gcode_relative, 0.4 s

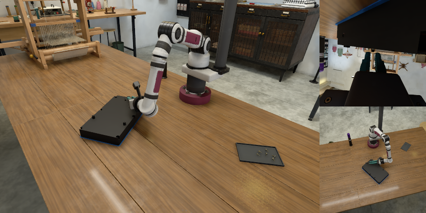R 336 -119 62, -27 -91 -32, 96 -29 0, 10. Camera 803 615 538, -57 -64 -52, -75 66 1

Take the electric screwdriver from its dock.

G91 G1 X-22.6 Y-5.0 Z43.6 A2.5 B-7.1 C-12.5 S10.2
